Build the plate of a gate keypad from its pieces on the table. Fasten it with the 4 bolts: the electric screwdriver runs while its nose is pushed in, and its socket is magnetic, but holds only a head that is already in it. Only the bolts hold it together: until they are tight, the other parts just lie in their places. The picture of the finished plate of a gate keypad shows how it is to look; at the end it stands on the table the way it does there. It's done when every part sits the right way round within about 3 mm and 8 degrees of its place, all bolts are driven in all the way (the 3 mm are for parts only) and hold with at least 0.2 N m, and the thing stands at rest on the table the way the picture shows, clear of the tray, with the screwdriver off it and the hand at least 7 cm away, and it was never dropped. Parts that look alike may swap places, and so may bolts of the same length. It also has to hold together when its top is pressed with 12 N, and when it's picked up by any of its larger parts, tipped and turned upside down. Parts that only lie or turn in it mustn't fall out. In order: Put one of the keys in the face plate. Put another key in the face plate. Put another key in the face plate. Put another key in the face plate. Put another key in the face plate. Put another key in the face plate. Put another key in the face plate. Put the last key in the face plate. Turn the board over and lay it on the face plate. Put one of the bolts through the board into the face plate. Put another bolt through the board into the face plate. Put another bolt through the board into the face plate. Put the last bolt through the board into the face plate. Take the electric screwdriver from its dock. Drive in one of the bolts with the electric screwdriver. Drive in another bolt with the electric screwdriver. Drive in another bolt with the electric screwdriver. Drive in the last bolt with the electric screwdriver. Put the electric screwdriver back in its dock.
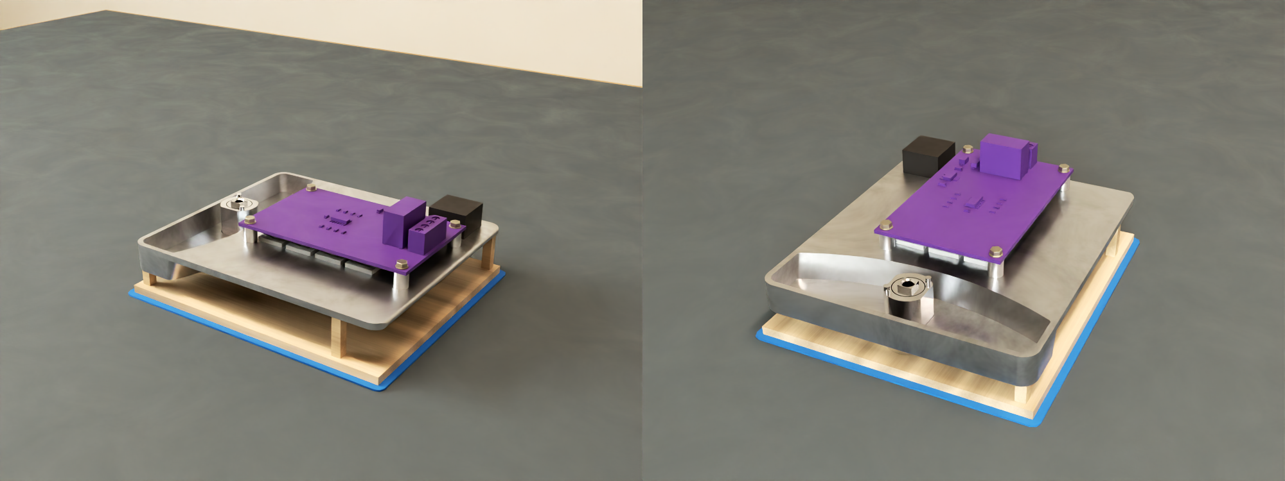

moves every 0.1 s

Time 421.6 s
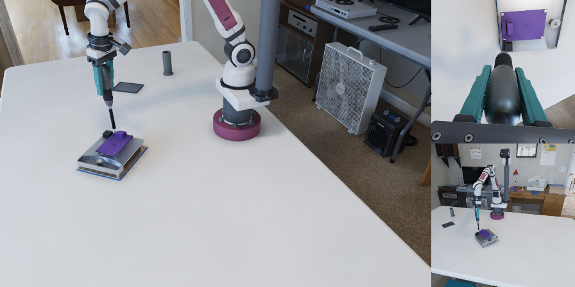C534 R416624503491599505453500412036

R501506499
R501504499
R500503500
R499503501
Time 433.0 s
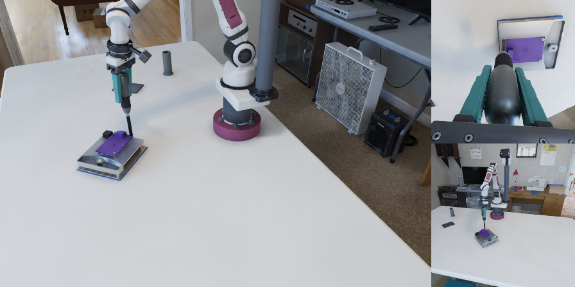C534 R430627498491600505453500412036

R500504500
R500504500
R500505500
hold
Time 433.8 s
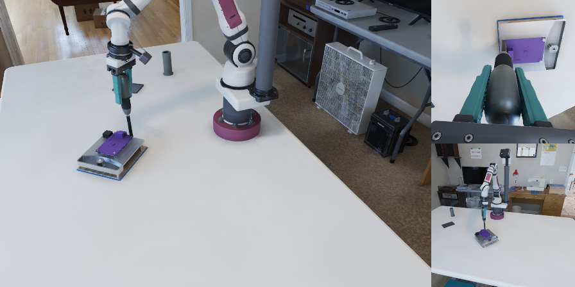C534 R430628498491600504453500412036

hold
hold
R501504501
hold
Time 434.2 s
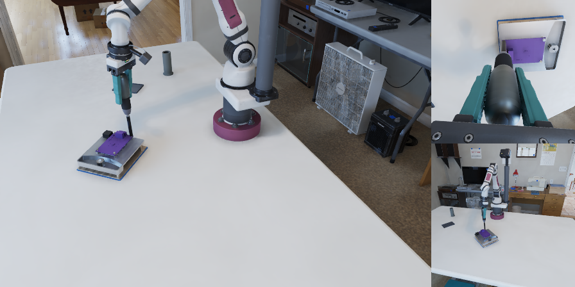C534 R430628498491599505453500412036

R500504500
R500504500
hold
hold
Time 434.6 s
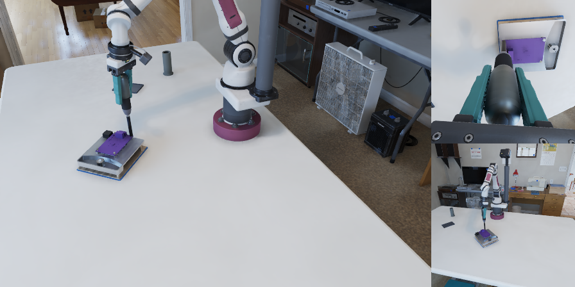C534 R431629498491599505453500412036

hold
R500504500
hold
hold
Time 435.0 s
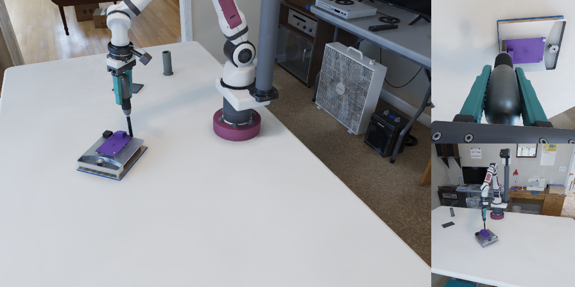C534 R430629498491599505453500412036

hold
hold
hold
hold
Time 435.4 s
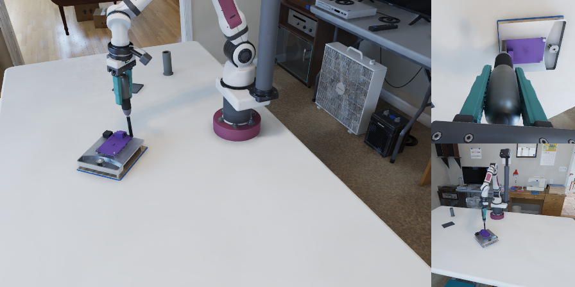C534 R430629498491599505453500412036

R500504500
hold
hold
hold
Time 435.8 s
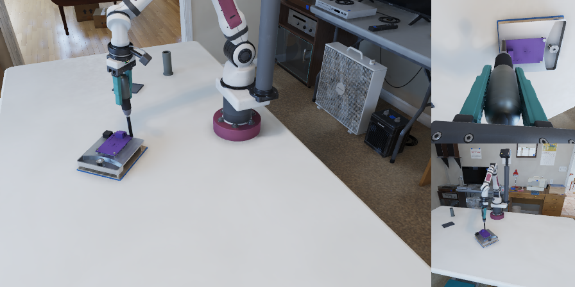C534 R430629498491599505453500412036

R500504501
hold
hold
hold
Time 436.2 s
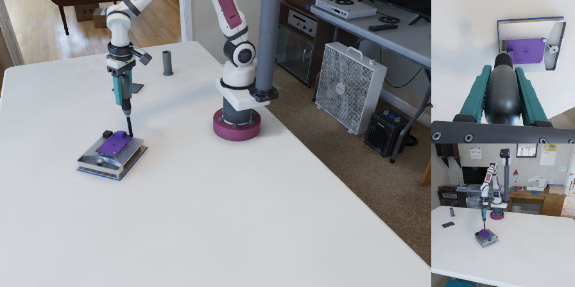C534 R430629498491600504454500411036

hold
hold
hold
hold
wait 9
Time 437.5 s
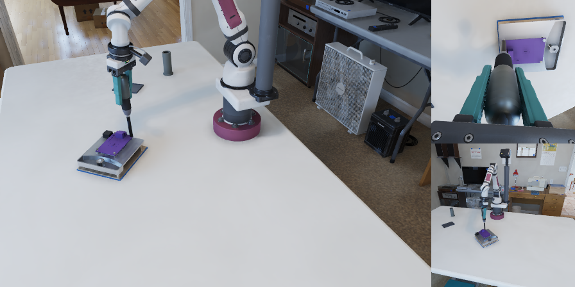C534 R430629498491600505453500412036

hold
hold
hold
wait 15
R500502500
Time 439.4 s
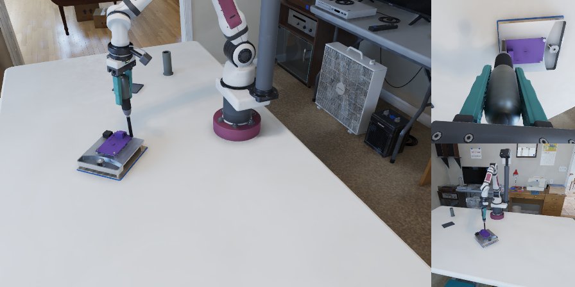C534 R430629498491600505453500412036

R500498500
R500494500
R501492500
R500488498
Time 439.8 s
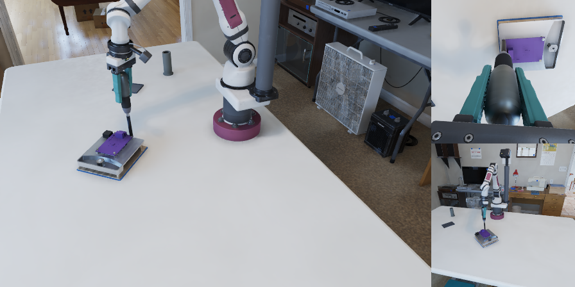C534 R431627498491599505453500412036

R498485494
R495485486
R492487477
R489489469
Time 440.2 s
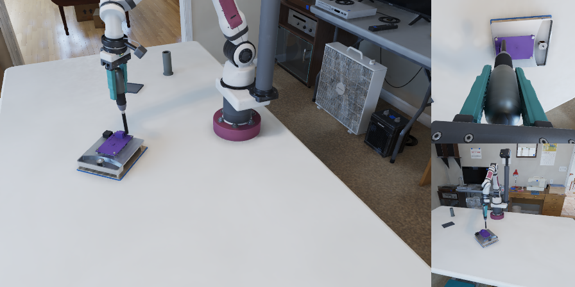C534 R428621491491599505453501412036

R488491464
R488494465
R489497469
R491500475
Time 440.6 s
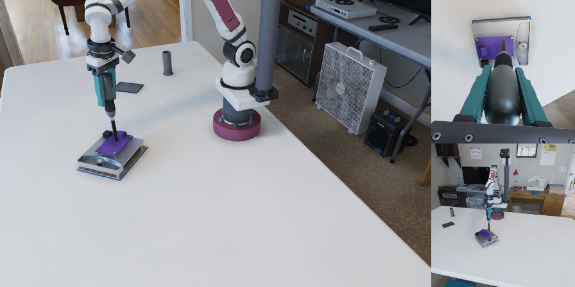C534 R424619478491599505453501412036

R494502482
R496502489
hold
R499499499
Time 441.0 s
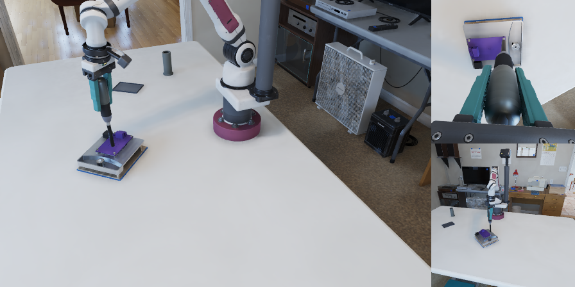C534 R422620474491599505453500412036

hold
R500499500
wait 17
R500503500
R501510500
R502514500
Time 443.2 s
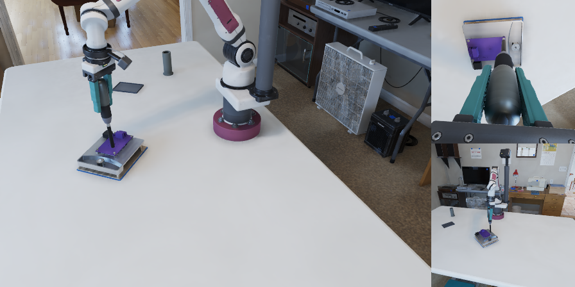C534 R422622474491599505453500412036

R501512500
R500507500
R500505500
R500503500
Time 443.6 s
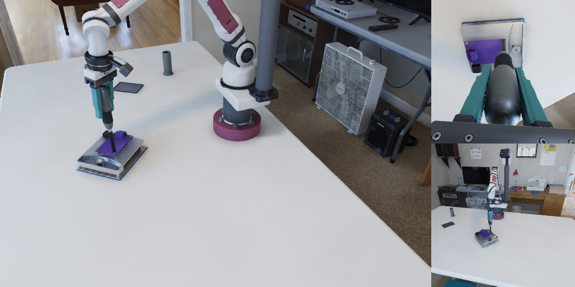C534 R423626474491599505453500412036

R500503501
R499503501
R499504500
R500504500
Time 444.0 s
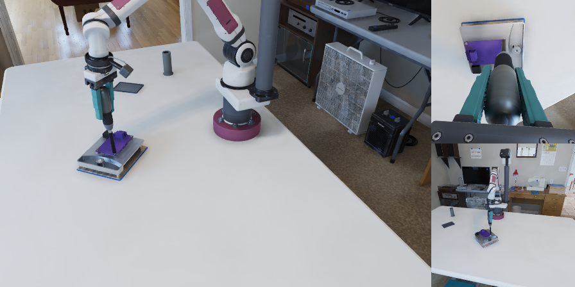C534 R422627474491600505453500412036

R500505500
R501505500
R500504500
R500504500
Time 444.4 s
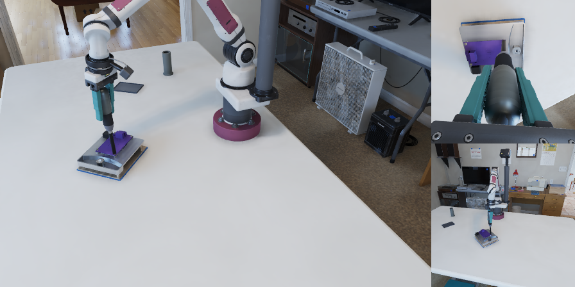C534 R422628474491599505453500412036

R500504500
hold
R500504500
hold
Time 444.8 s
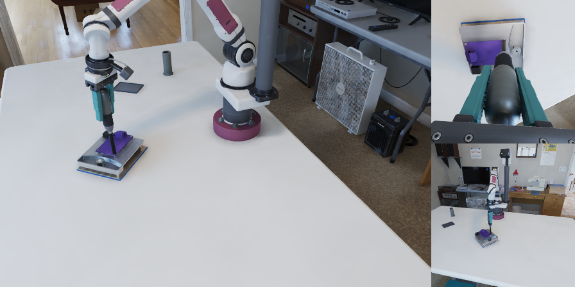C534 R422628474491599505453500412036

hold
hold
R500504500
hold
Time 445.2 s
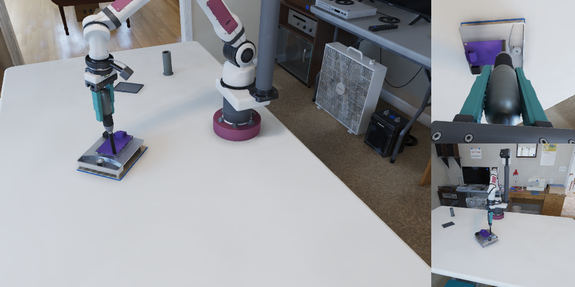C534 R422628474491599505453500412036

R500504500
hold
R500504500
hold
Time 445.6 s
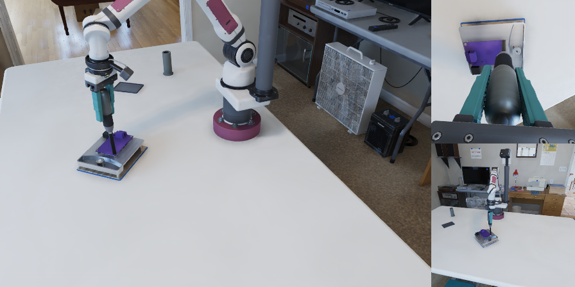C534 R422628474491599505453500412036

R500504500
hold
R500504500
hold
